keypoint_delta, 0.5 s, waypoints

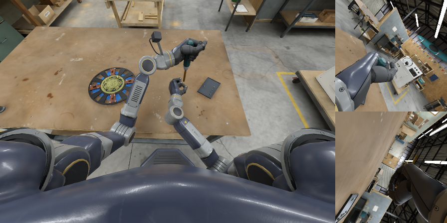R 92 489 413, 71 21 67, -69 0 73, 0, tips 17 41 106, 19 53 108, 6 45 62, -10 43 56, -22 42 51. L 151 283 396, 97 1 -25, -25 7 -97, 0, tips 35 -65 102, 21 -40 66, 5 -39 66, -9 -34 62, -22 -32 59. Base. Head 0 64. Camera 1349, 0 90 44, 100 0 0

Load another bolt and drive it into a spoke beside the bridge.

R500500500t503514491i503486490m501500501r500500500l500500500 L499500479514501585499501586t500499500i501494490m500493490r498489493l499490490 B500500500 E499500
